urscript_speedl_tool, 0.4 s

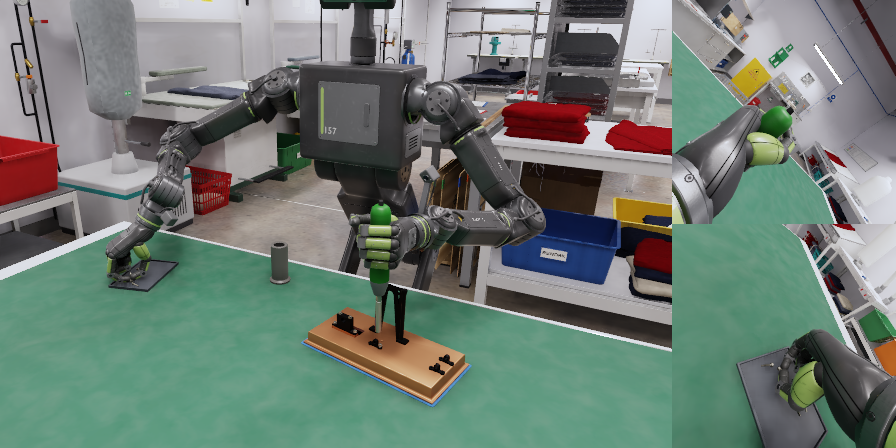R -464 563 1086, 0 100 -1, -87 0 -49, 0, tips 17 39 106, 20 52 107, 7 44 66, -10 42 59, -21 41 54. L 14 316 790, -98 -6 -16, -17 13 98, 0, tips 35 -63 103, 20 -36 71, 5 -35 70, -9 -30 65, -21 -29 64. Base. Camera 562, 0 36 93, 100 -1 0

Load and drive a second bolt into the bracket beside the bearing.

speedl(in_tool([0.052, -0.066, -0.090, 0.24, 0.37, -0.22]), a=5) # right
rq_move(255) # right
set_thumb([0.000, 0.000, 0.000]) # right
set_index([-0.001, 0.005, 0.002]) # right
set_middle([0.000, -0.003, 0.005]) # right
set_ring([0.001, -0.001, 0.007]) # right
set_little([-0.001, -0.003, 0.005]) # right
speedl(in_tool([0.092, 0.109, 0.101, -0.06, 0.00, -0.01]), a=5) # left
rq_move(255) # left
set_thumb([0.000, 0.000, 0.000]) # left
set_index([0.000, 0.000, 0.000]) # left
set_middle([0.000, 0.000, 0.000]) # left
set_ring([0.000, 0.000, 0.000]) # left
set_little([0.000, 0.000, 0.000]) # left
set_base([0.000, 0.000, 0.000])
